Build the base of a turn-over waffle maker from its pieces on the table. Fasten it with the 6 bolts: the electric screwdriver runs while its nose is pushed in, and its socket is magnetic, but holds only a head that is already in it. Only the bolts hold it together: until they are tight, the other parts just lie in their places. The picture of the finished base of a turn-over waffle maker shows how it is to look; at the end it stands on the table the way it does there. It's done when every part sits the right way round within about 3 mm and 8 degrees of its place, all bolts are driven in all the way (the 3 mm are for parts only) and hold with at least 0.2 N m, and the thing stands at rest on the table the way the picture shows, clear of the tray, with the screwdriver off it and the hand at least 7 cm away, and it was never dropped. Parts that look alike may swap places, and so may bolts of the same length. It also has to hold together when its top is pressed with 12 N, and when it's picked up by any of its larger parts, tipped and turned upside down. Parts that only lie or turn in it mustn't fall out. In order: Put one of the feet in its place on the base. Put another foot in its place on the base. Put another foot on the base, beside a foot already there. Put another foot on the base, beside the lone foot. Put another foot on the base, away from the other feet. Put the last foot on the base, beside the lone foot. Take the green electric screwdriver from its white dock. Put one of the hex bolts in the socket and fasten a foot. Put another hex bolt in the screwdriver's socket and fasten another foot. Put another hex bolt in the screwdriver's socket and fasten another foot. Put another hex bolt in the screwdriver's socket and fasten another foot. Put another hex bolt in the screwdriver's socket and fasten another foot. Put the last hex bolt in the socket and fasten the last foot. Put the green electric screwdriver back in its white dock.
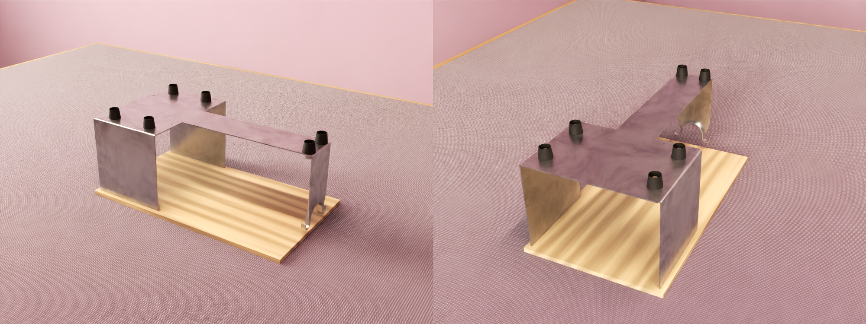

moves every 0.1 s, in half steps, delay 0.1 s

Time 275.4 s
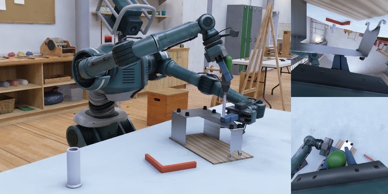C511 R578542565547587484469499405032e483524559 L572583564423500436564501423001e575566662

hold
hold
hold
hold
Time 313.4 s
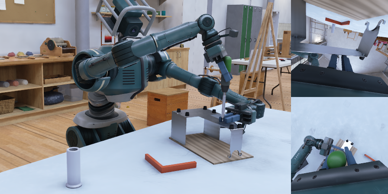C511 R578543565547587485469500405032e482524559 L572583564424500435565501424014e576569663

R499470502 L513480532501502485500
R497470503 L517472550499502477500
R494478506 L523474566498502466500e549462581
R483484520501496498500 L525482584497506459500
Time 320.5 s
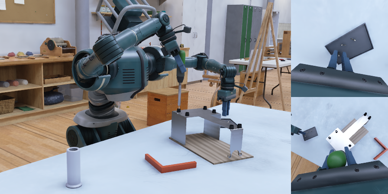C511 R541541605550587496495499400032e467520552 L602607678495600502437498422015e579548750

R500502500
hold
hold
R498500499
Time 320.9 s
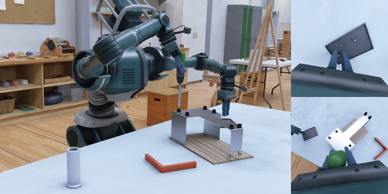C511 R541542605550587496495499400032e467521552 L602607678495600502437498422015e579548750

R500502500
hold
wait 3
R499500502
hold
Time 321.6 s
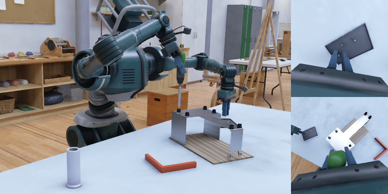C511 R541542605550587496495499400032e467521552 L602607678495600502437498422015e579548750

R497500501
R496498499
R499498497
R500500500
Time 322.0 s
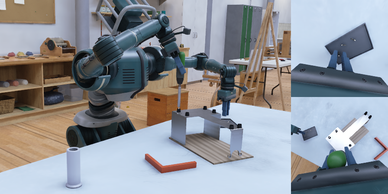C511 R541542605550587496495499400032e467521552 L602607678495600502437498422015e579548750

hold
hold
R500498500
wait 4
Re526544498
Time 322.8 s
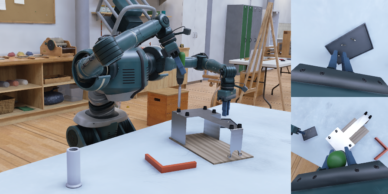C511 R541542605550587496495499400032e467521552 L602607678495600502437498422015e579548750

Le501494498
hold
hold
hold
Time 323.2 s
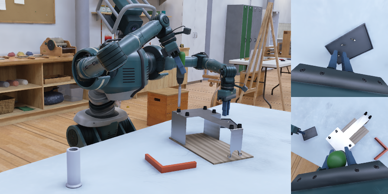C511 R541542605550587496495499400032e471526551 L602607678495600502437498422015e579547750

hold
hold
hold
hold
hold
L500500500
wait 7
R500500500
R501500503
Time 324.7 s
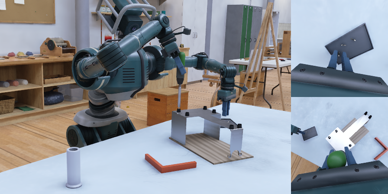C511 R541542605550587496495499400032e471526551 L602607678495600502437498422015e579548750

hold
R497498501
hold
R498500499
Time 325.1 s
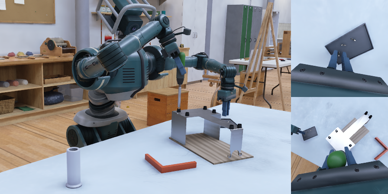C511 R541543606550587496495499400032e471526551 L602607678495600502437498422015e579548750

R499500497
hold
R501498498
hold
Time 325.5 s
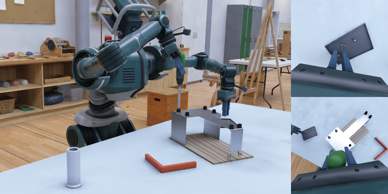C511 R541543605550587497495499400032e470526551 L602607678495600502437498422015e579548750

R502500501
R501500503
hold
hold
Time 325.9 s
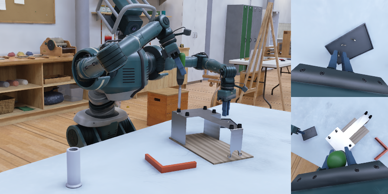C511 R541543605550587496495499400032e471526551 L602607678495600502437498422015e579548750

hold
R498500499
hold
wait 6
Re513520500
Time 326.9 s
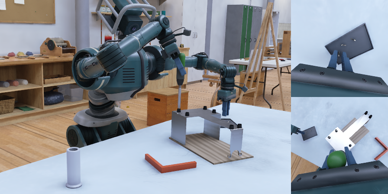C511 R541543605550587497495499400032e471527551 L602607678495600502437498422015e579548750

hold
hold
hold
R499498502
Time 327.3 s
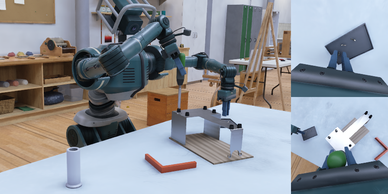C511 R541543605550587497495499400032e472529551 L602607678495600502437498422015e579547750

hold
hold
hold
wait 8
R499500497 L500498500500496500500
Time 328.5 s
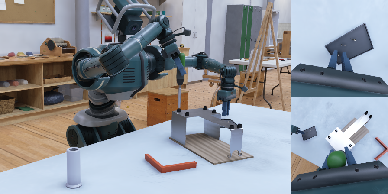C511 R541543605550587497495499400032e472529551 L602607678495600502437498422015e579547750

L498494499500488500500
R499502497 L499488497500478500500
R498502499 L499484496500466500494
L503480490500454500500
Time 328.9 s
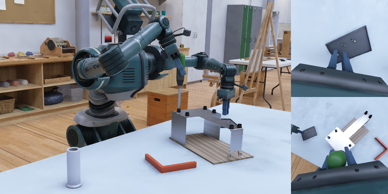C511 R541544605550587496495499400032e472529551 L602605678495600501447498415015e579547750

R499502502 L504476487500446500500
L508478482500442500500
R502500501 L510482476500440500500
L511488472500440500500
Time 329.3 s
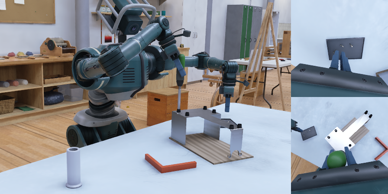C511 R541545605550587496495499400032e472530551 L603601675495600499485499401007e580547747

R499498502 L512494470500440500500
L511500472500440500500
R497500501 L510506476500440500500
R496500499 L509514480498442499500
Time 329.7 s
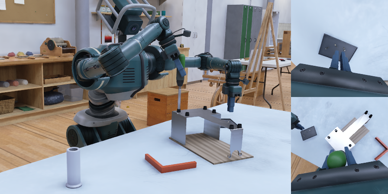C511 R541544605550587496495499400032e472530551 L605600669495600497524499403007e584547741

R497498497503500499500 L507522484498444499500e507500485
R499498497502500501500 L506526489500450500500
R501498498 L504526495500462500500
L501522498500474500500
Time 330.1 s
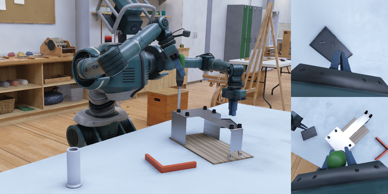C511 R541545605550586497495500400032e471530550 L607605665497600495564498423007e585548738

R500498500 L500516500500486500500
R502498501 L500508500500494500500
hold
R499498502
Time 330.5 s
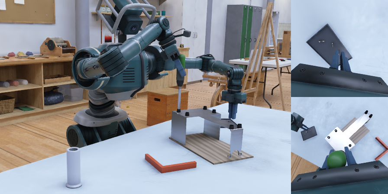C511 R541545605550587497495500400032e471530551 L608608665497600495571499430007e585549738

R497498503
hold
hold
R500500500
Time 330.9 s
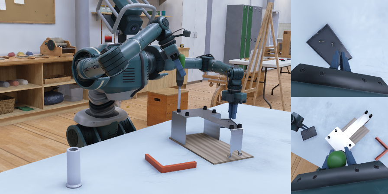C511 R541545605550586497495499400032e472530551 L608608665497600495571499430007e585549738

hold
hold
hold
hold
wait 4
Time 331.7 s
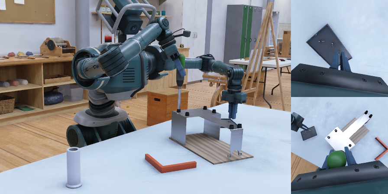C511 R541545605550586497495499400032e472530551 L608607665497600495571499430007e585549738

hold
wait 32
L498504499
L498510499
L498516499
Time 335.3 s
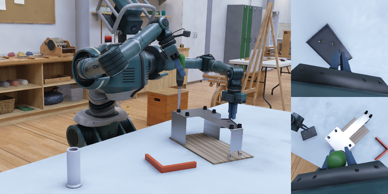C511 R541545605550586497495499400032e472530551 L607608665497600495571498430007e585549738

L501520498
L501520498
L502518501
L502514501
